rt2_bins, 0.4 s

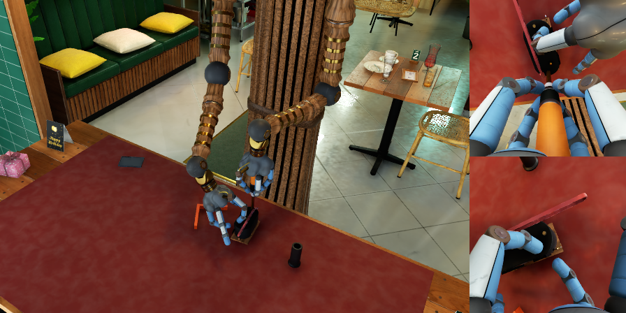R 565 130 64, -6 59 -80, 44 -71 -55, 30, tips 0 -25 163, 146 0 157, 0 25 163, -145 0 158. L 456 150 181, -3 -1 -100, 60 -80 -1, 24, tips 0 25 178, 20 -1 176, -3 -19 177, -23 -3 177. Base. Camera 1623 720 1267, -70 -40 -58, -52 85 4

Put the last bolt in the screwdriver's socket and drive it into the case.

0 128 129 127 128 128 128 217 128 127 127 128 128 128 128 128 128 128 128 128 128 128 128 128 128 128 242 128 128 128 128 128 128 128 128 128 128 128 128 128 128 128
